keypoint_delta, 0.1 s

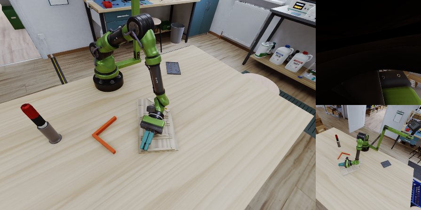R -11 543 258, -30 30 -90, 95 0 -32, 6. Camera 584, 6 74 67, 100 -8 0

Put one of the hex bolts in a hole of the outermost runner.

R500503500506501499494501503
